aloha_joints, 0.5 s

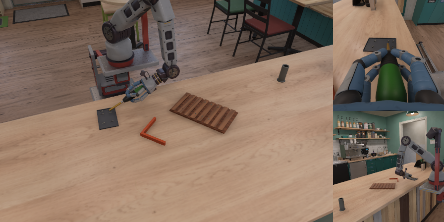R joints -25 44 128 -60 68 -98, 676 -48 76, -2 -90 -45, -100 2 0, 6, tips 21 -9 145, 18 13 146, -18 13 145, -18 -11 145. Torso joints 355. Base. Camera 1757 -284 928, -70 28 -66, 38 93 0
[-0.437, 0.762, 2.227, -1.055, 1.183, -1.719, 0.05, 0.021, -0.009, 0.145, 0.018, 0.013, 0.146, -0.018, 0.013, 0.145, -0.018, -0.011, 0.145, 0.355, 0.000, 0.000, 0.000]

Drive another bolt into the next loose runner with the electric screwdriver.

[-0.431, 0.773, 2.227, -1.065, 1.181, -1.714, 0.00, 0.018, 0.003, 0.138, 0.019, -0.008, 0.136, -0.017, -0.007, 0.135, -0.017, 0.010, 0.135, 0.355, 0.000, 0.000, 0.000]
